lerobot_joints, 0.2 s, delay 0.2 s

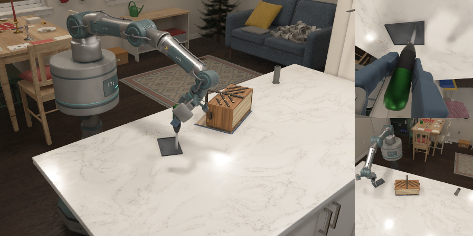R joints 19 81 36 -15 93 155, 622 -267 915, -54 -9 -84, 16 -99 0, 36. Torso joints 305. Base. Camera 1124 -1556 1674, -31 83 -47, 94 35 -1
{"j1.pos": 18.8, "j2.pos": 80.7, "j3.pos": 35.5, "j4.pos": -14.6, "j5.pos": 93.0, "j6.pos": 155.4, "grip.pos": 40, "t1.pos": 304.7, "forward.pos": 0.0, "left.pos": 0.0, "turn_left.pos": 0.0}

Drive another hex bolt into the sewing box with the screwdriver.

{"j1.pos": 20.3, "j2.pos": 83.6, "j3.pos": 29.6, "j4.pos": -10.7, "j5.pos": 97.8, "j6.pos": 161.3, "grip.pos": 0, "t1.pos": 304.6, "forward.pos": 0.1, "left.pos": 0.0, "turn_left.pos": 0.0}
